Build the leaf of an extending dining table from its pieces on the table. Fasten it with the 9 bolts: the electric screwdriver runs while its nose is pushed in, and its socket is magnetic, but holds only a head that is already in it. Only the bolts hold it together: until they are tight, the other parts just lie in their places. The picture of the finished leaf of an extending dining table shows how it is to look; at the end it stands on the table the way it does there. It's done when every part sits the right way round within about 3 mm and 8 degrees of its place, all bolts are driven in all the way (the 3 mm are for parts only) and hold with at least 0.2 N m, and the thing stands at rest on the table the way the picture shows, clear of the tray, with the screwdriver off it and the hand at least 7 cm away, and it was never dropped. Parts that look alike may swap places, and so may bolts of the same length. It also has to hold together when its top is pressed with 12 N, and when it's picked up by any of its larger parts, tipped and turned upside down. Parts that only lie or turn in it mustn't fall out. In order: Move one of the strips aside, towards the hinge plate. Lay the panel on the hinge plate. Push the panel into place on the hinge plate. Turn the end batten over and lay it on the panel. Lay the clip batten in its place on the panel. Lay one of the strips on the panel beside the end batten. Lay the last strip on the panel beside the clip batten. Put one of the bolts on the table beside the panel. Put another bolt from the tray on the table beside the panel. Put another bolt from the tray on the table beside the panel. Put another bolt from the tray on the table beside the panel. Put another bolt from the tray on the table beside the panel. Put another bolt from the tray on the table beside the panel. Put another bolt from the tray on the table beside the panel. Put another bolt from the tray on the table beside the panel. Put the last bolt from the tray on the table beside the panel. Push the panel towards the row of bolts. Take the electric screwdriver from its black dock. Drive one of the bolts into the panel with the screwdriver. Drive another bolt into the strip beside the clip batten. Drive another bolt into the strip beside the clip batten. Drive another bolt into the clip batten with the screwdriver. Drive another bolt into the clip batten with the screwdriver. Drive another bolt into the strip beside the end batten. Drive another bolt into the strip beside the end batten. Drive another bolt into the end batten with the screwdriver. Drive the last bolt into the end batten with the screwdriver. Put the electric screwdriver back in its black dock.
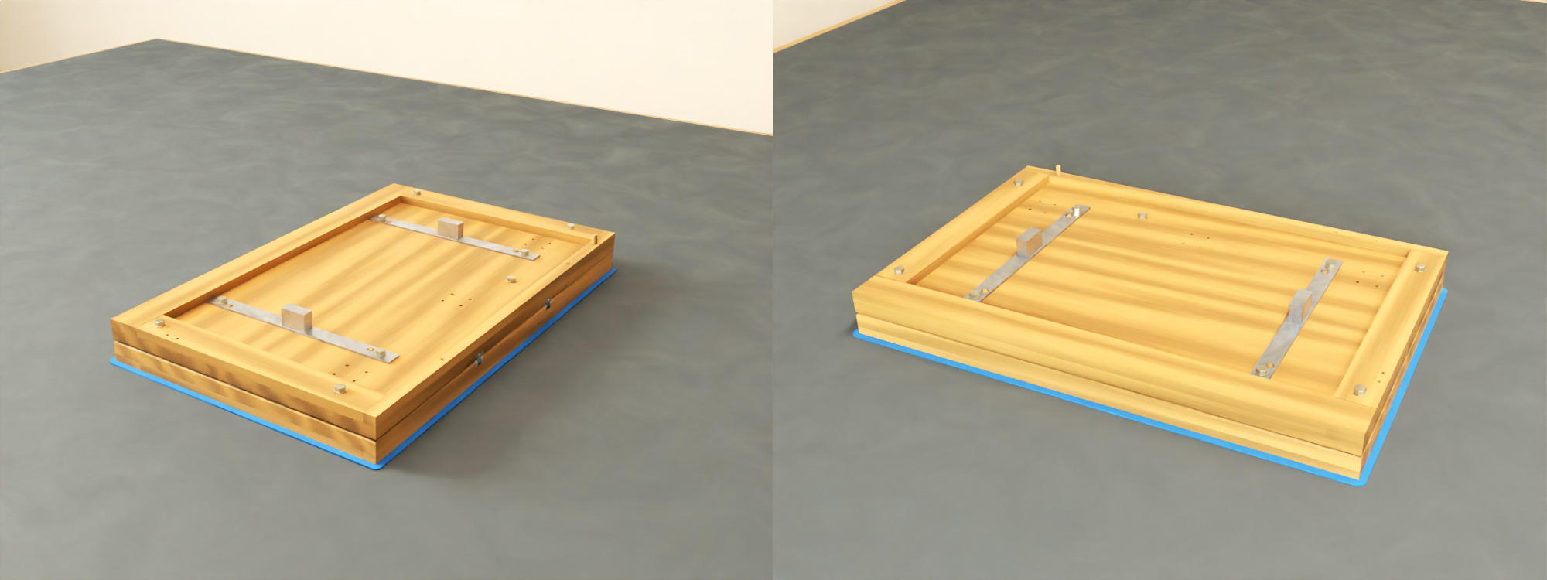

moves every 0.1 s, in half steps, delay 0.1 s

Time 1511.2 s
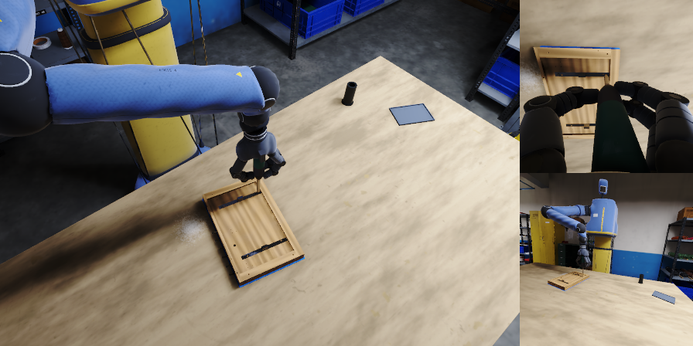C554 R502711398504600501592496538018t500479657i515520659m485520658e414586345

hold
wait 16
R500496504
R498496506
R498498506
hold
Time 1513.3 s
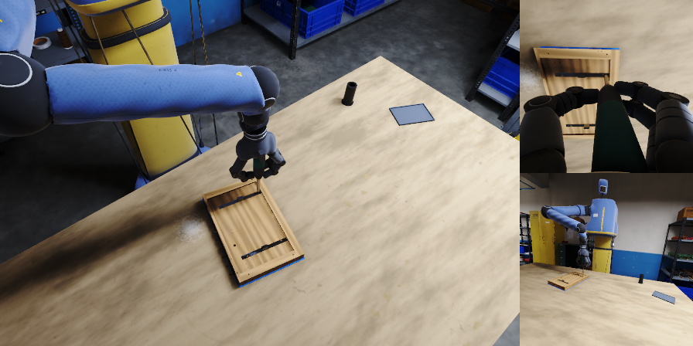C554 R502711399504600501592496538018t500479657i515520659m485520658e414586345

R501496503
R503494503
hold
R501496503
R499498502
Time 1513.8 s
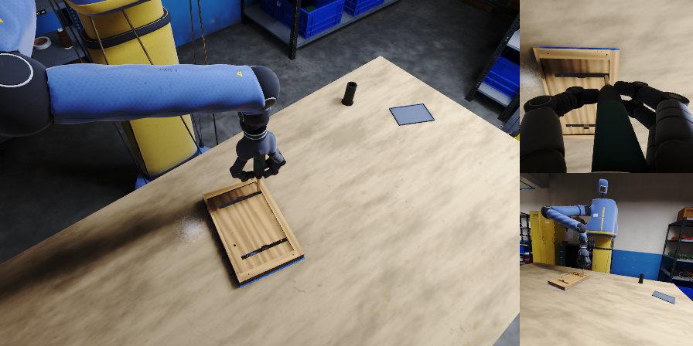C554 R502711399504600501592496538018t500479657i515520659m485520658e414586345

R499500502
R499502502
R501504503
R500504504
R500506504
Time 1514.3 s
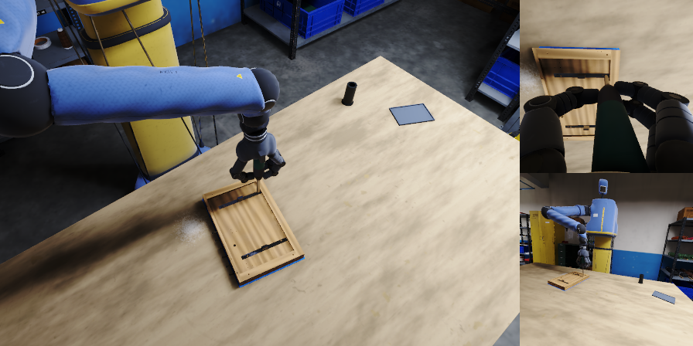C554 R502712399504600501592496538018t500479657i515520659m485520658e414587345

hold
R499496502
hold
R501496503
hold
hold
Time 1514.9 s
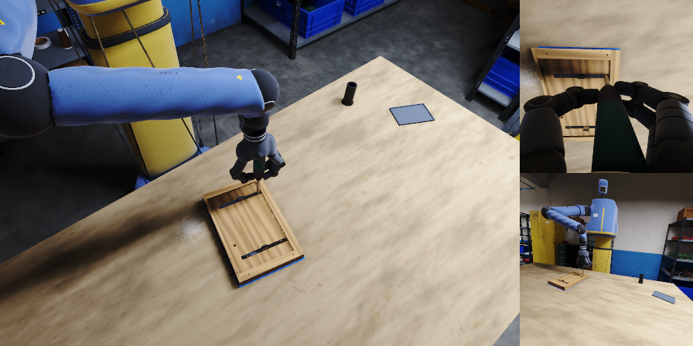C554 R502713399504600501592496538018t500479657i515520659m485520658e414588346

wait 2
R499500502
R499504502
R501508503
R501508503
Ri500490496
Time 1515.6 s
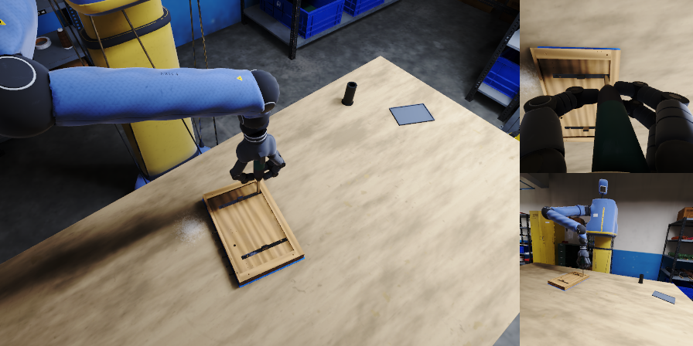C554 R503714399504600501592496538018t500479657i515520659m485520658e414588346

R498504504
R498506504
hold
hold
R499506502
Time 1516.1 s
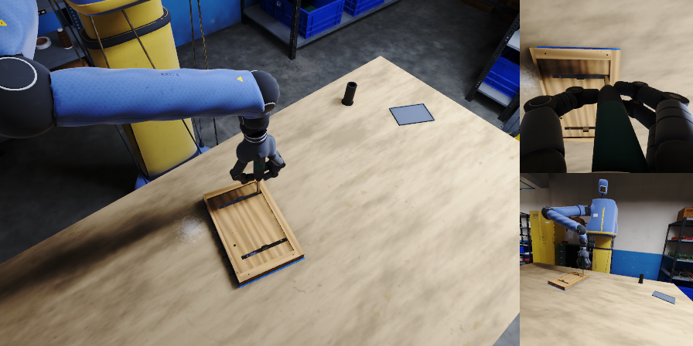C554 R502714399504600500592496538018t500479657i515520659m485520658e414588346

hold
hold
hold
R498506504
hold
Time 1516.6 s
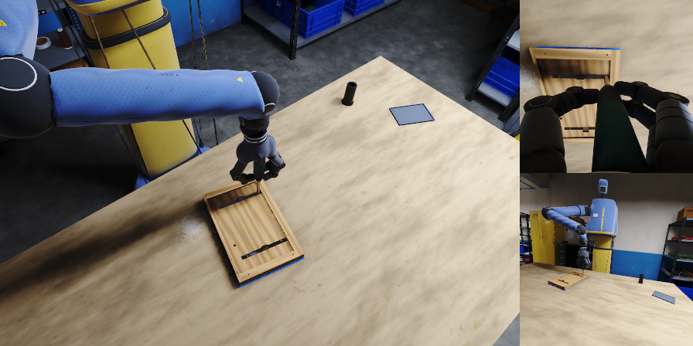C554 R502714399504600501592496538018t500479657i515520659m485520658e414589346

R498506504
R499506502
hold
R499506502
hold
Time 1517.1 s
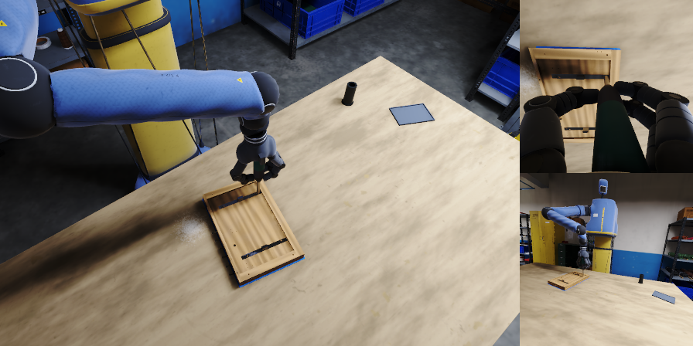C554 R502715399504600501592496539018t500479657i515520659m485520658e414589346

hold
R498506504
hold
hold
R501506503
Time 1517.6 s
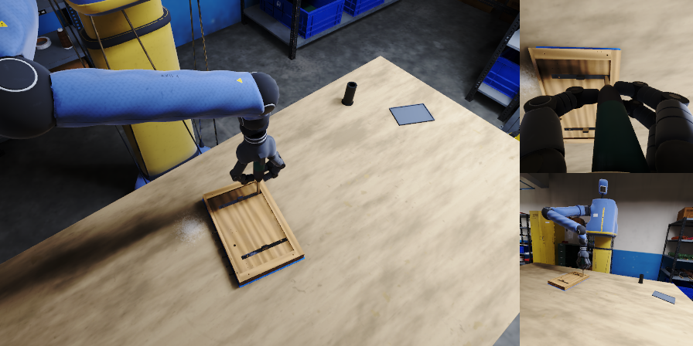C554 R502715399504600500592496538018t500479656i515520659m485520658e414589346

R501508503
hold
hold
hold
hold
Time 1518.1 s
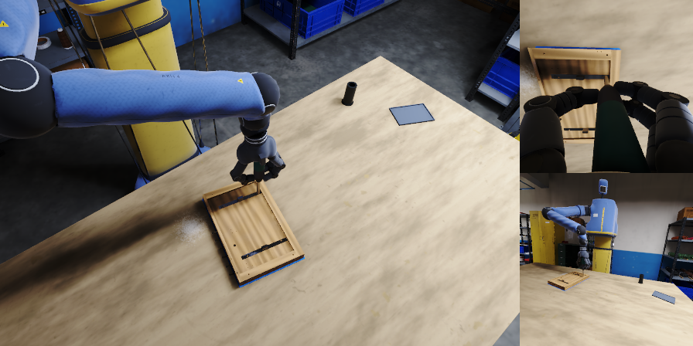C554 R503715399504600501592497538018t500479656i515520659m485520658e414589346

R498506504
hold
hold
R499506502
R499508502
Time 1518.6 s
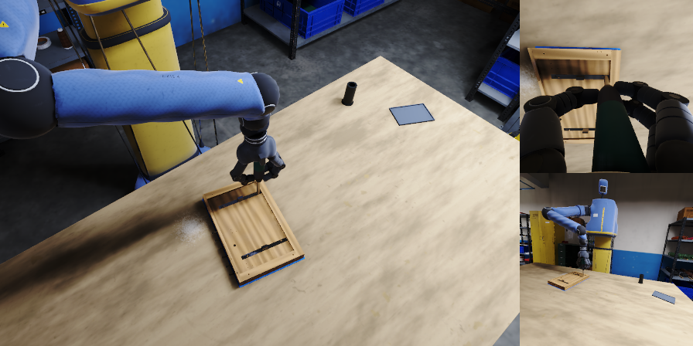C554 R503715399504600500592496539018t500479656i515520659m485520658e414589346

hold
hold
hold
hold
hold
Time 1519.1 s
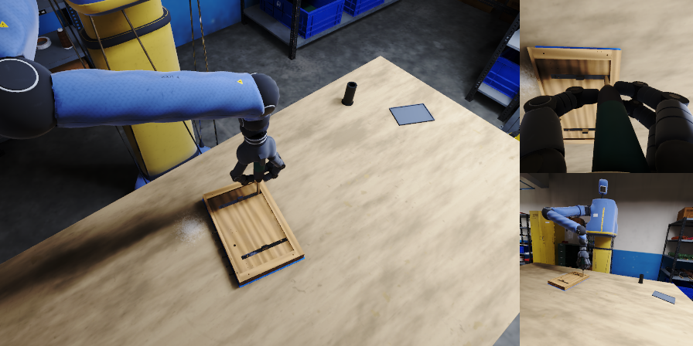C554 R502715399504600501592496539018t500479656i515520659m485520658e414589346

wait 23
Rt500513493
hold
hold
Ri500490495
hold
hold
hold
hold
hold
hold
hold
hold
hold
hold
hold
R499502502
R499494502
R499484502
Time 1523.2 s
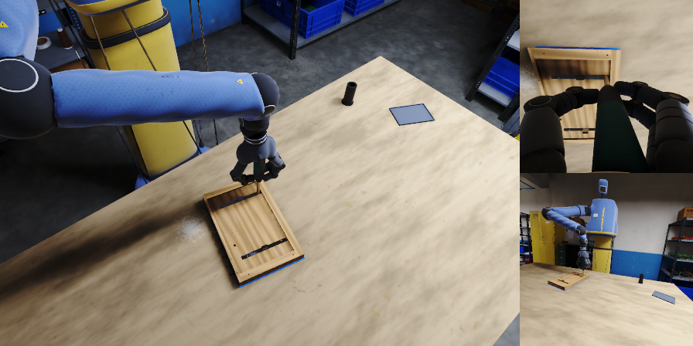C554 R502715399504600501592496539018t500479657i515520659m485520658e414589346

R496476498503502499500m500488494
R487466484506510500500
R476464469513520501500
R461472452523532503500
R451478439529540503500e397498471
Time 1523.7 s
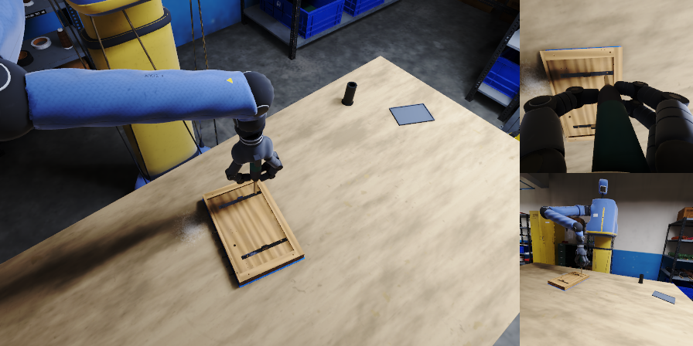C554 R499709394504600507596494529018t500479657i515520660m485520659e407587343

R442484431532544502500
R438490429530544499500
R429496430531544498500
R427500429530544495500e360512495
R423506434529544492500
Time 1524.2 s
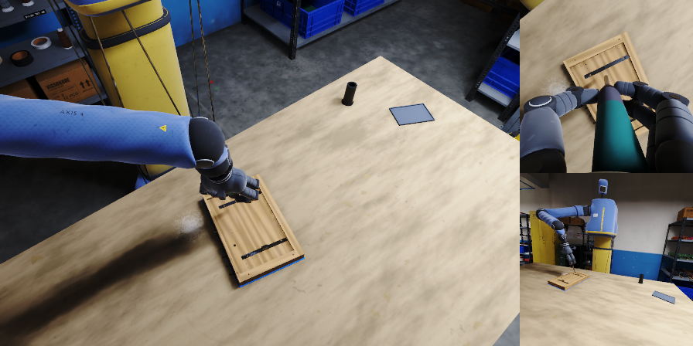C554 R483707376511594531599492488018t500479657i515520659m485520659e376588337

R422510438528542490500
R416514440529542488500
R416516442528542485500m500488493e357514528
R414520446525544482500
R417524453523544481500
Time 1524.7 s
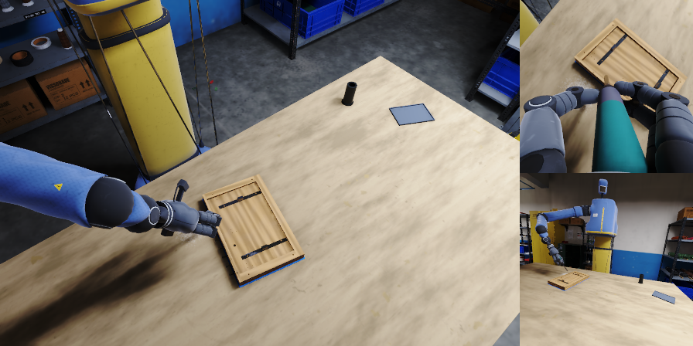C554 R463710360535582545586491450018t500479657i515520659m485520659e339592341

R428534469522544479500
R445540486521544476500e397528551
R459550505519546475500e414524547
R471552514517544474500e434524540
R478550517513536477500
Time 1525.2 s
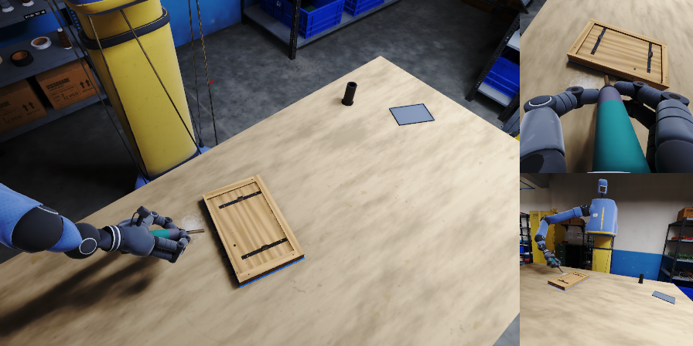C554 R448720355566565539558490419018t500479657i515520659m485520659e310597353

R484540513509528482500
R493528512505518489500
R498520510
R502512505
R503506503
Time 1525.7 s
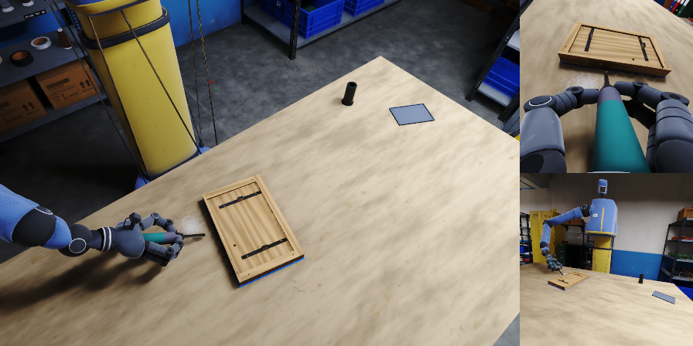C554 R446729356578555531543490410018t500479657i515520659m485520658e302604360

R501500503
hold
hold
hold
hold
hold
hold
hold
hold
hold
hold
hold
hold
hold
hold
hold
hold
hold
hold
hold
hold
hold
hold
hold
hold
hold
hold
hold
hold
hold
hold
hold
hold
hold
hold
hold
hold
hold
hold
hold
hold
hold
hold
hold
hold
hold
hold
hold
hold
hold
hold
hold
hold
hold
hold
hold
hold
hold
hold
hold
hold
hold
hold
hold
hold
hold
hold
hold
hold
hold
hold
hold
Rt500513493
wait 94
Rm500487492
hold
hold
hold
hold
hold
hold
hold
hold
hold
hold
hold
hold
hold
hold
hold
hold
hold
hold
hold
R501496503
R505494504497498501500
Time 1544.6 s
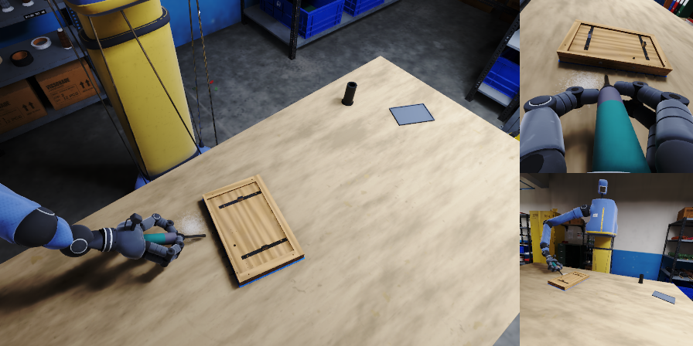C554 R446730356578555530542489410018t500479657i515520659m485520658e302605360

R509494506494498500500
R510494506493496497500
R510494508493496497500
R508494507493496497500
R506496507
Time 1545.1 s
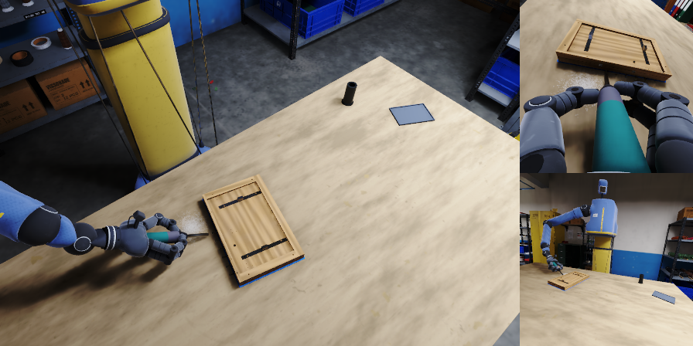C554 R448729358578555530545484412018t500479657i515520659m485520658e303605360

R504498506
R503500503498500499500
hold
R499500502
R499500502e509498495
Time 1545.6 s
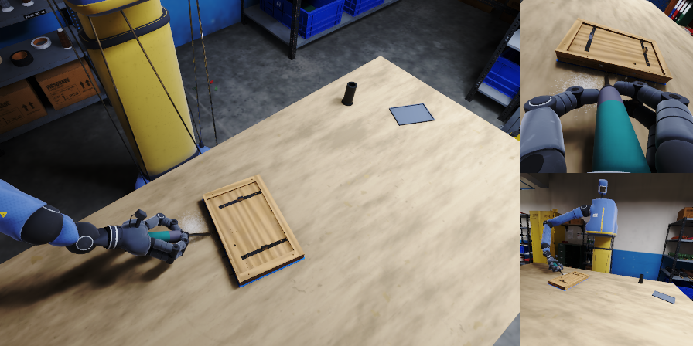C554 R449730358579554529545482413018t500479657i515520659m485520658e304606360

R501502503
R501496503e499504502
Rm500488493
hold
hold
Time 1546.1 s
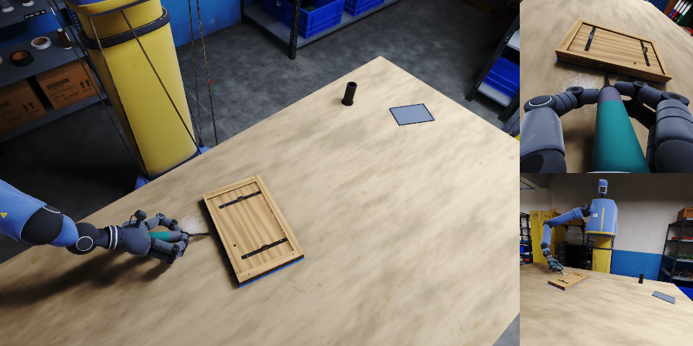C554 R449730358579554529545482412018t500479657i515520659m485520658e304606360

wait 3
R503494503
R505492504
R507494505
R507496505499500502500
R507496505
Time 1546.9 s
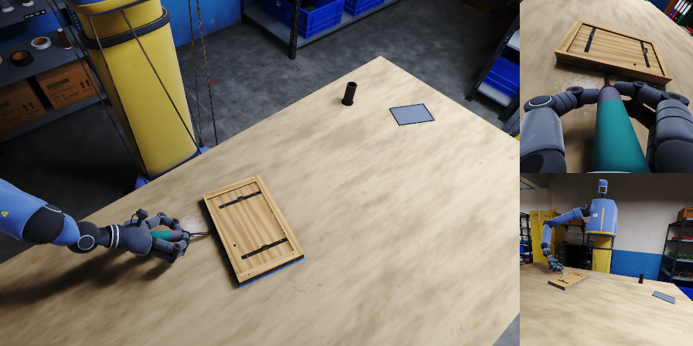C554 R450730358579554529545482413018t500479657i515520659m485520658e304606360

R507496505
R507496505
R507496505
R504496506
R506496507
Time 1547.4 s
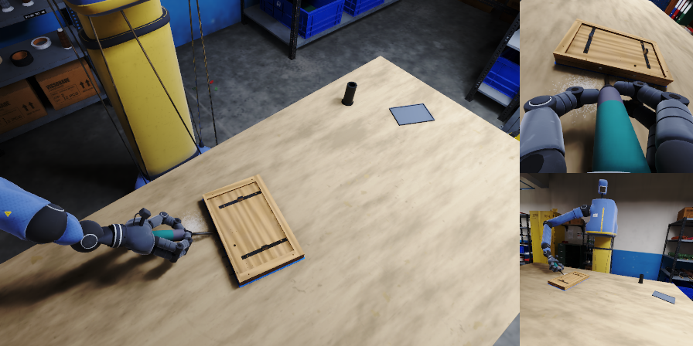C554 R451730359578555529545482412018t500479657i515520659m485520658e305607360

hold
R506498507
hold
R506498507502502501500
R506498507515510506500
R508496507519512508500
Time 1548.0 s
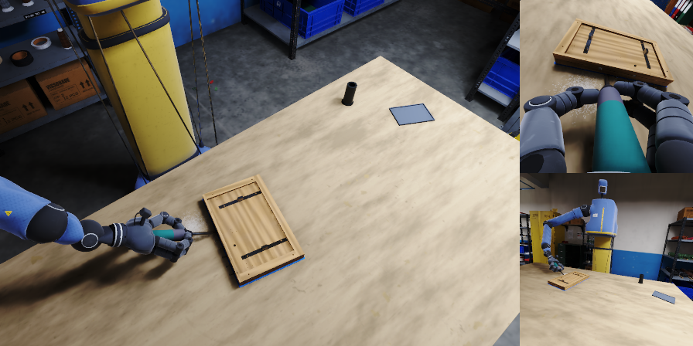C554 R451730359578555529544484412018t500479657i515520659m485520658e305607360

R507498505489490495500
R507498505464472483500
R506498507480486490500
R506498507510506502500
R502500505516510502500
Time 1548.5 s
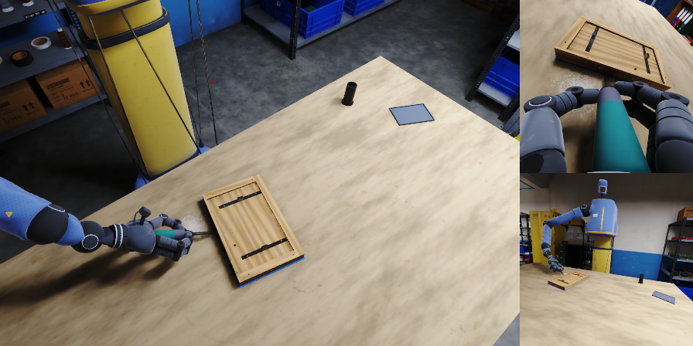C554 R452730359579554530549475416018t500479657i515520659m485520658e305607360

R503504503510504496500
R501508503506502490500
R500508504505500487500
R500506504505500487500e507520509
R502506505505502487500
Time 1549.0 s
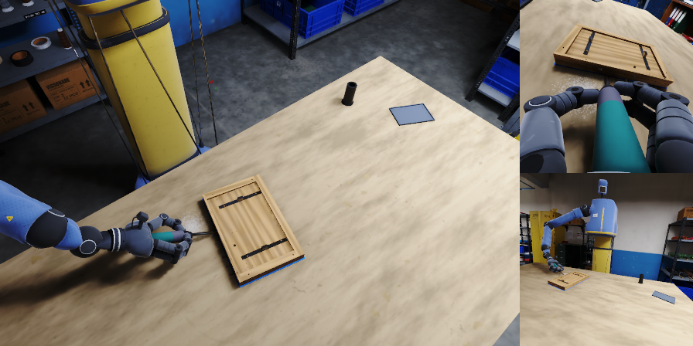C554 R451731359582548532544482412018t500479657i515520659m485520658e305611362

R502506505505502489500t500513494
R502504505503500493500
R504500506502500496500
R504498506
R502496505
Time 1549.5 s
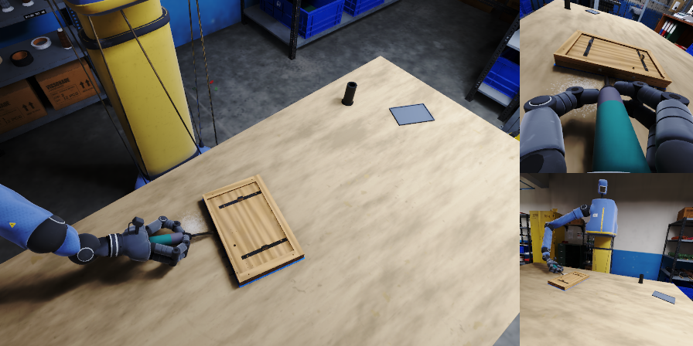C554 R450733358586540533542481411018t500479657i515520659m485520658e306614364

R497496503
R491494501
R484494496
R479492494
R479494494
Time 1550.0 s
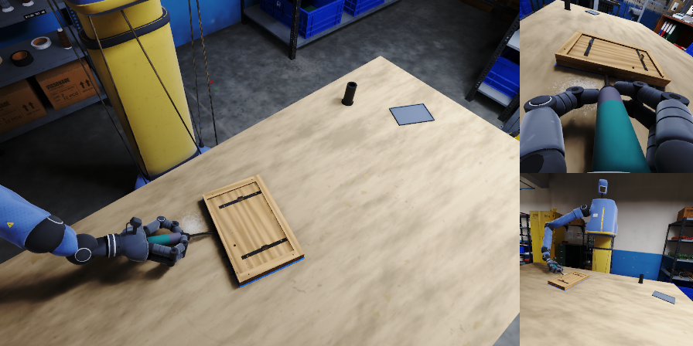C554 R449732358586540533542481411018t500480657i515520659m485520658e304613364

R483494495
R490496498
R496496500
hold
Rt500513493
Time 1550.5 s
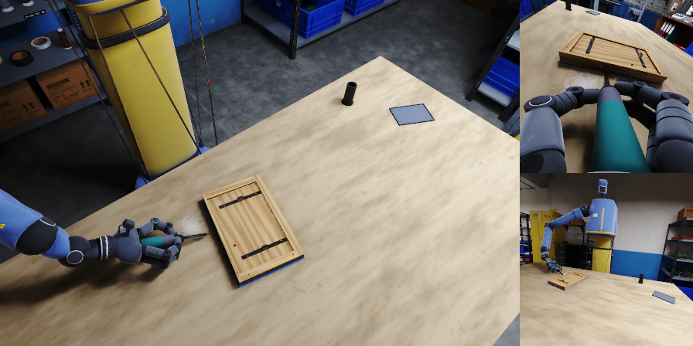C554 R445732356586540533542481411018t500480657i515520659m485520658e302612365

hold
hold
hold
hold
hold
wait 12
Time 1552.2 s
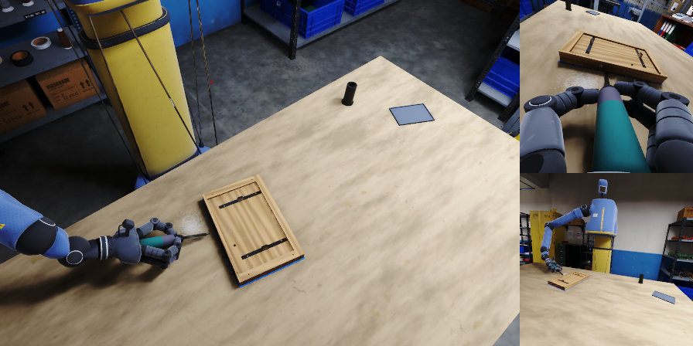C554 R445732356586540533542482411018t500480657i515520659m485520658e302612365

hold
hold
hold
hold
hold
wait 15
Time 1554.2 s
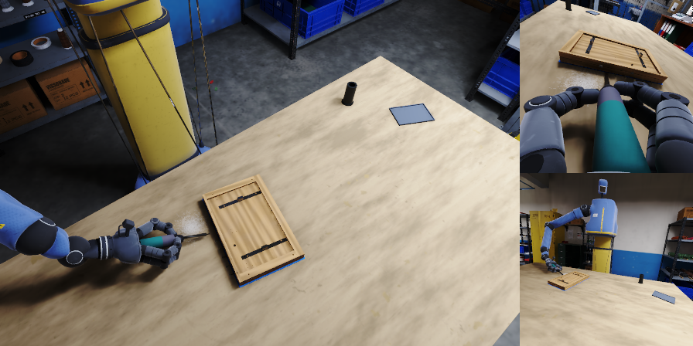C554 R445732356586540533542482411018t500480657i515520659m485520658e302612365

hold
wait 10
R501494503
R502488501497496501500
R507480499496492505500
R516466493491482511500
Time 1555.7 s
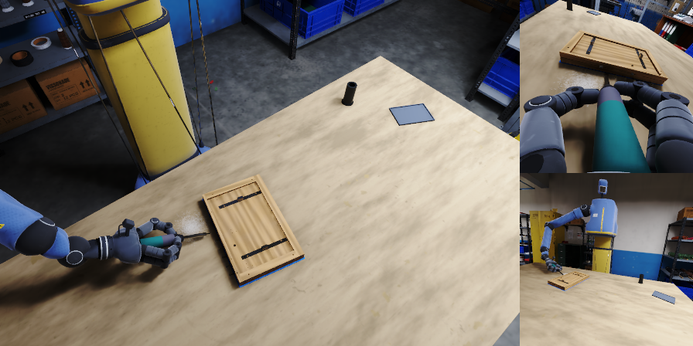C554 R445731356585540534544481412018t500480657i515520659m485520658e303612364

R525456491489470517500
R535446484484462524500e560462447
R538444487481456527500e574474450
R542444502479454526500
R549446518479454526500
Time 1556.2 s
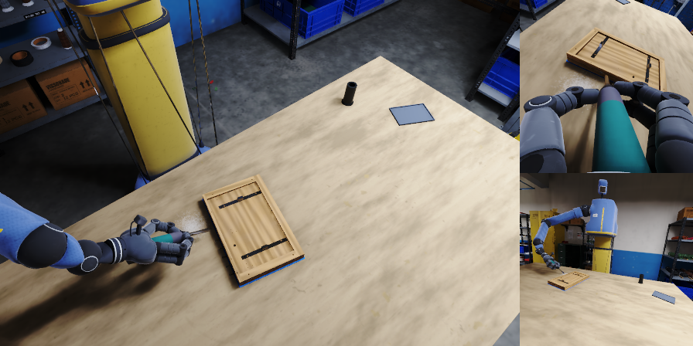C554 R452720354565558549570480431018t500480657i515520659m485520658e313603354

R557452536476454523500
R563454552472452521500
R565460563470452520500
R569460569471452518500
R568466573471454514500i500490496e637470471
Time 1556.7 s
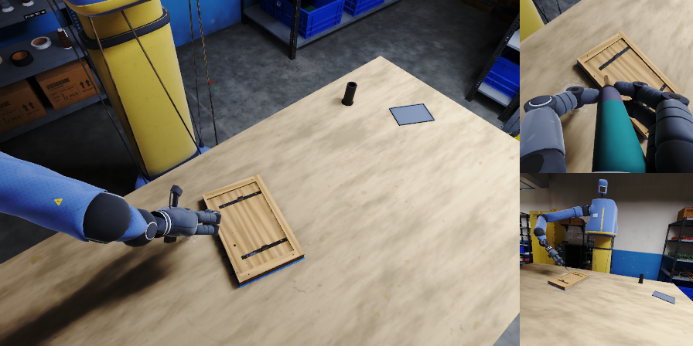C554 R467711365532579553593483469018t500480657i515520659m485520658e339594342

R568472577471458512500
R565476580471460508500
R561480583472460506500e629482496
R559482584470460505500
R560480585469458502500
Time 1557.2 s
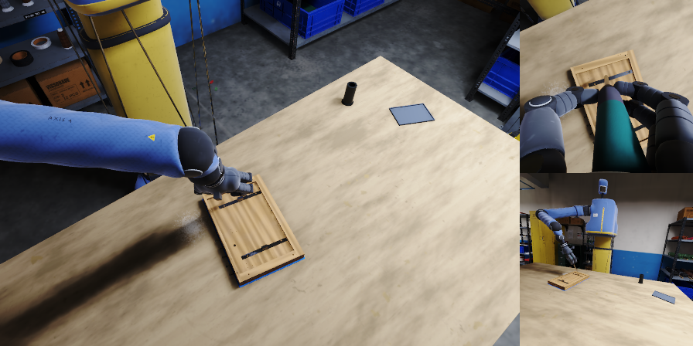C554 R484705386507593536599488512018t500480657i515520659m485520658e379587337

R554486585468456498500e627482513
R548492584467454495500
R540498577466454493500
R539500570469454492500
R528506554474464494500
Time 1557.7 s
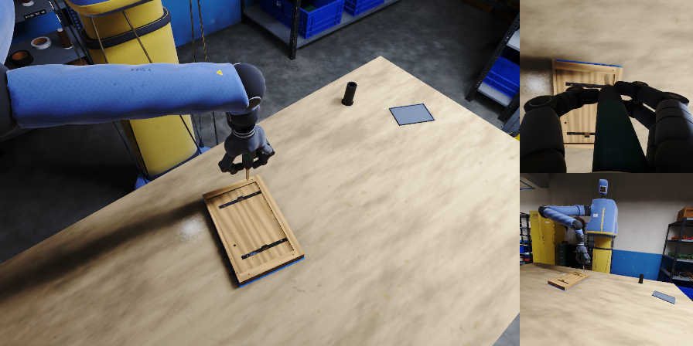C554 R495704404502599512587492549018t500480657i515520659m485520658e404584341

R516510539483476495500
R506510522491488496500
R501508509e507502505
hold
R501498503
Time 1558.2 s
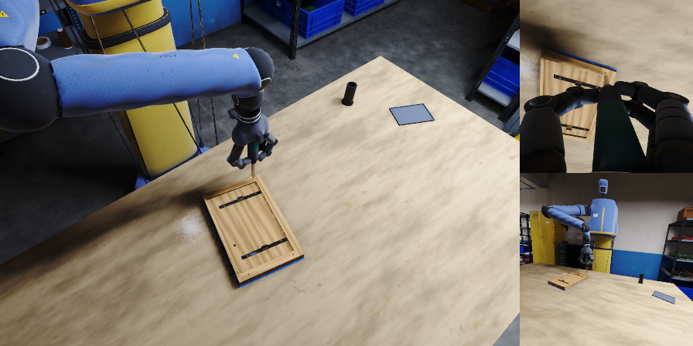C554 R498708410504600502578496563018t500480657i515520659m485520658e416584346

hold
hold
hold
hold
hold
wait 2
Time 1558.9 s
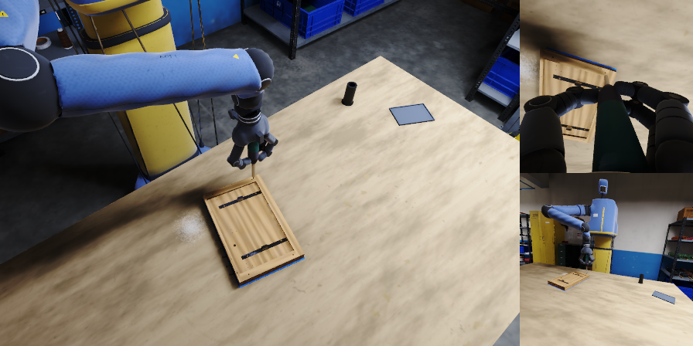C554 R498708410504600502578496563018t500480657i515520659m485520658e416585346

hold
hold
hold
hold
hold
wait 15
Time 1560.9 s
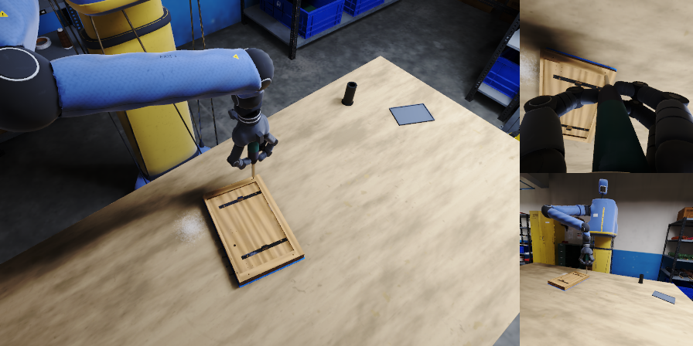C554 R498708410504600502578496563018t500480657i515520659m485520658e416585346

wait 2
R498500506
R495502507
R493502506
R496500505
R497502503
R499504502
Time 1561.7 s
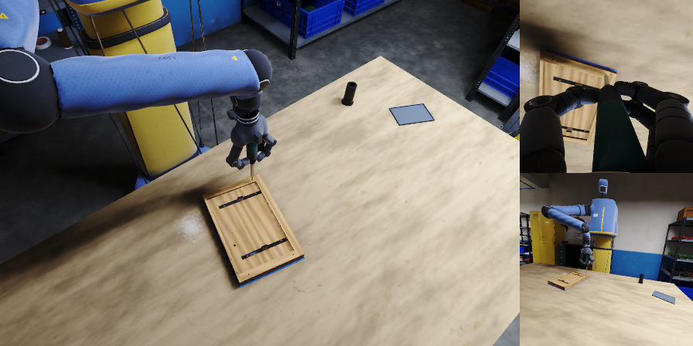C554 R497709411504600502578496563018t500480657i515520659m485520658e416586346

R499506502
R501506503
R501504503
R501504503
R499506502
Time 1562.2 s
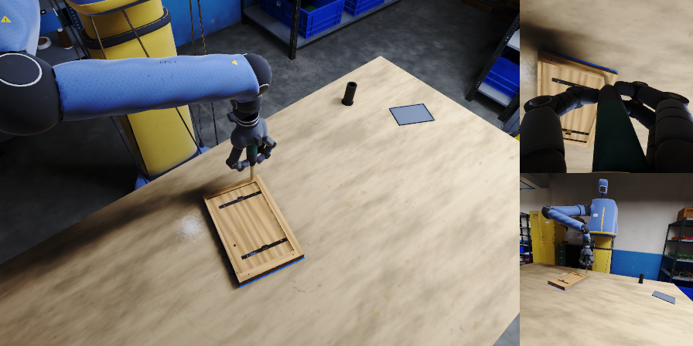C554 R497711411504600502578496563018t500480657i515520659m485520658e416587346

R499506502
R501496503
hold
hold
hold
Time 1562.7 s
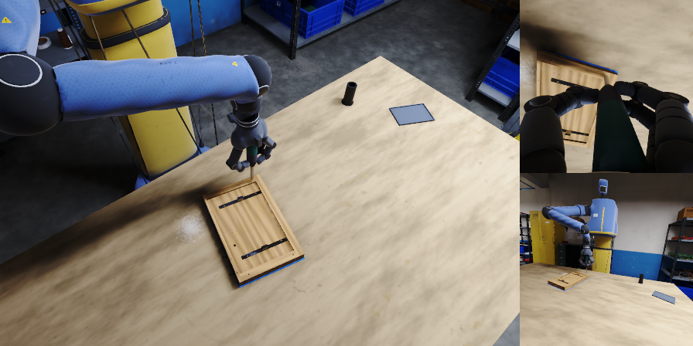C554 R497712411504600502578496563017t500480657i515520659m485520658e416588346

hold
R499496502
hold
R499500502
R501502503
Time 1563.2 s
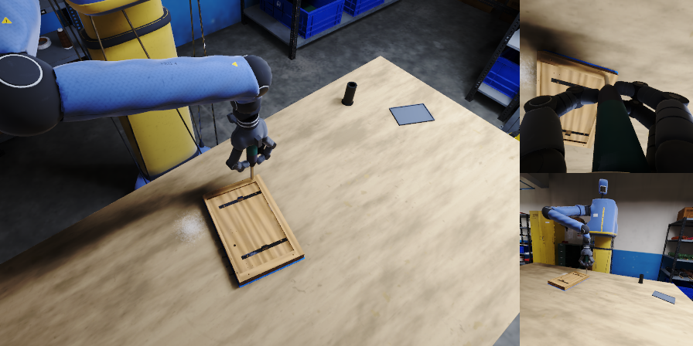C554 R497712411504600502578496563017t500480657i515520659m485520658e415588346

R501504503
R499506502
Rm500488494
R499504502
hold
